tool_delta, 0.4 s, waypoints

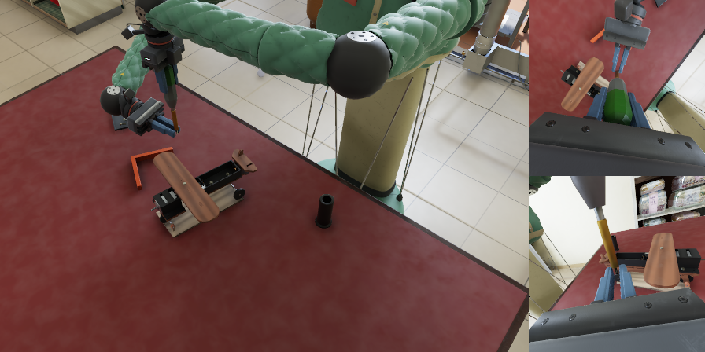R -257 897 982, 87 14 -48, -48 -1 -88, 12. L -245 730 978, 0 100 -1, 48 1 88, 33. Camera 1057, 0 74 67, 100 0 0

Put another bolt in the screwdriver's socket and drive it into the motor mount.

R497496475500500500500 L496493498500500501487
